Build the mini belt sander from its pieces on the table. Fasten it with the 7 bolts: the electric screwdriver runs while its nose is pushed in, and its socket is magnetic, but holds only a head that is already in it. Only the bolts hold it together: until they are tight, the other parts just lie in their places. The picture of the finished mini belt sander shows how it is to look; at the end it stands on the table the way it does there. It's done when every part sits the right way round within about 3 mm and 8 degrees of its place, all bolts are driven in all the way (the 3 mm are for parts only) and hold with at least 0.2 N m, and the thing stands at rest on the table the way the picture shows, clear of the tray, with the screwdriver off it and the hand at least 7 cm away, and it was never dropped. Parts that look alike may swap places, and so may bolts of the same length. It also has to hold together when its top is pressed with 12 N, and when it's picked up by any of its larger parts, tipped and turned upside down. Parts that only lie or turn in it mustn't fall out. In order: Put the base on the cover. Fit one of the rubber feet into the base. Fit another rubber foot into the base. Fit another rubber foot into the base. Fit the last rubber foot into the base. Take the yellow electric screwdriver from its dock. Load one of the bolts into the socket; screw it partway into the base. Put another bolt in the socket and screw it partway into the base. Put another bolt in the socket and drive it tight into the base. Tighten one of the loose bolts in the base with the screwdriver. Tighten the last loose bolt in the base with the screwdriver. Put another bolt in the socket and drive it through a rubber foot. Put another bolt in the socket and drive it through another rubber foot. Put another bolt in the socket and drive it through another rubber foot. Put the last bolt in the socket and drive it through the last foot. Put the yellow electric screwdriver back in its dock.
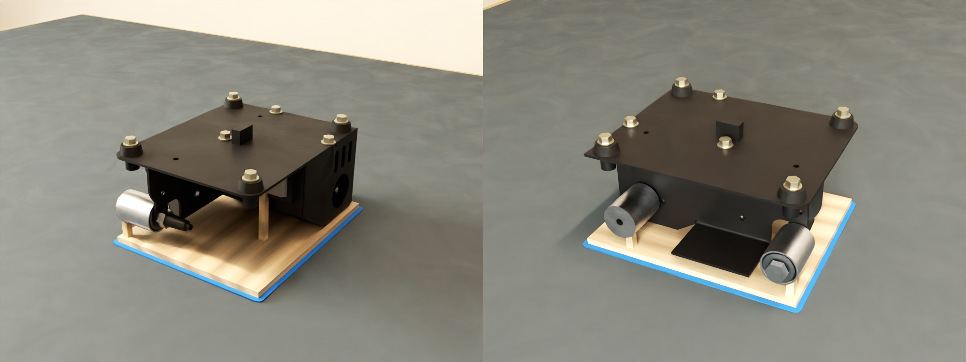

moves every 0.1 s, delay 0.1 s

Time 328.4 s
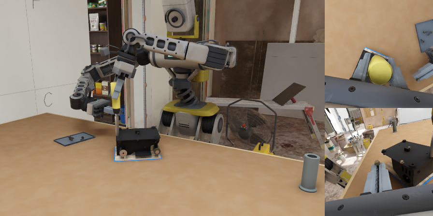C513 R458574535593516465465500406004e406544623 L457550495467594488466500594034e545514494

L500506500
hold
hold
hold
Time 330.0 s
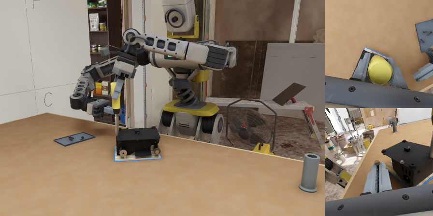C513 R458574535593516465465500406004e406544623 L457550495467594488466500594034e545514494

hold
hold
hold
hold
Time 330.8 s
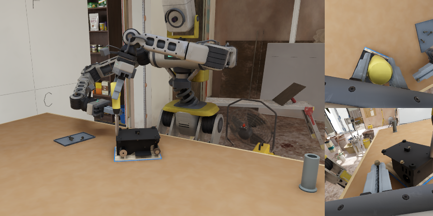C513 R458574535593516465465500406004e406544623 L457550495467594488466500594034e545514494

L500499499
L500493500
L504486501
L511477502
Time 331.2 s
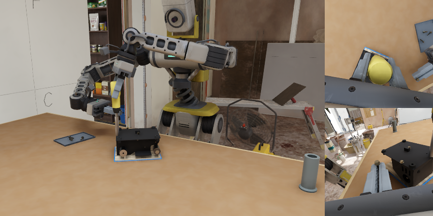C513 R457575535593516465465500406004e406544623 L457549495467594489466500594034e545514494

L527480504
L538489505
L539499506e536501491
L532507506
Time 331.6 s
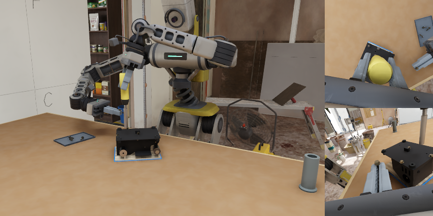C513 R457574535593516465465500406004e406544623 L467542496467594488466500594034e554511492

L518512503
L507512501
hold
hold
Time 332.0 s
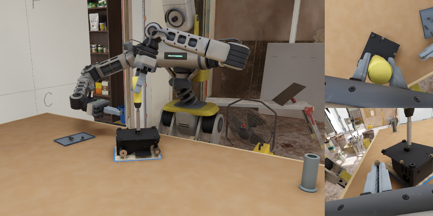C513 R457575535593516465465500406004e406544623 L476546498467594489467500594034e562513490

hold
L500500500
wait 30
L500500500
L500501500
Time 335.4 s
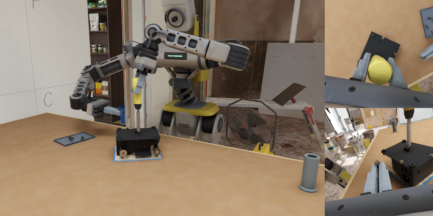C513 R458575535593516465465500406004e406544623 L476546498467594489466500594034e562514490

L500501500
L500501500
L500503500
L501505500
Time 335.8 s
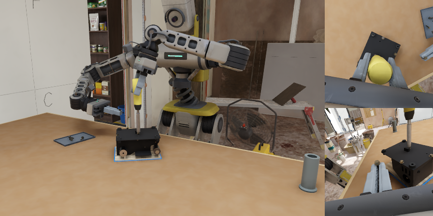C513 R458575535593516465465500406004e406544623 L476547497467594489466500594034e562514490

L501505500
L500504500
L500505500
L500506500
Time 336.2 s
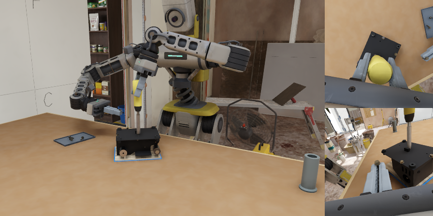C513 R458574535593516465465500406004e406544623 L476549498467594488466500594034e563515490

L500506500
L500506500
hold
L500506500
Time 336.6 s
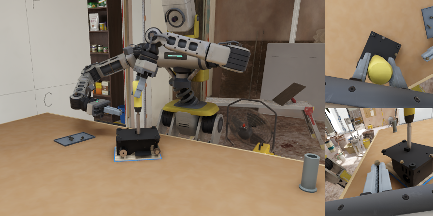C513 R458574535593516465465500406004e406544623 L476549498467594488466500594034e563515490

hold
hold
hold
hold
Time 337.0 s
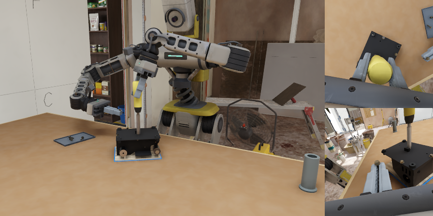C513 R458575535593516465465500406004e406544623 L476549498467594488466500594034e563515490

L499506500
hold
hold
hold
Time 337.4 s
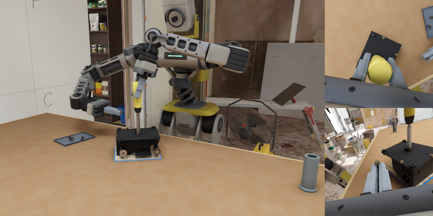C513 R458574535593516465465500406004e406544623 L476550498467594488466500594034e563516490

L500505499
L500506499
hold
hold
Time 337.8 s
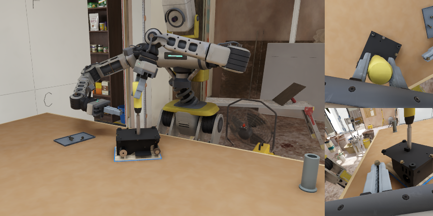C513 R458574535593516465465500406004e406544623 L476550498467594489466500594034e563516490

hold
L500506500
hold
hold
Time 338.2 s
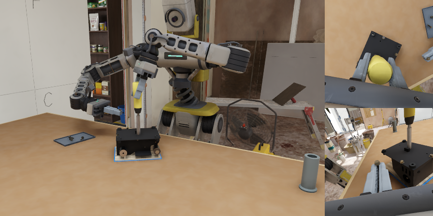C513 R458574535593516465465500406004e406544623 L476550498467594488466500594034e563516490

hold
hold
hold
hold
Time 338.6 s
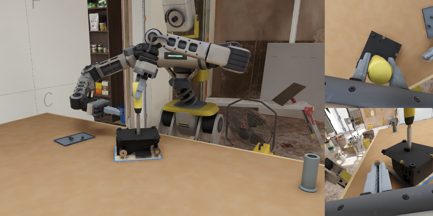C513 R458574535593516465465500406004e406544623 L476550498467594488466500594034e563516490

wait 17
L499502500
L499497500
L498491499
L494484499
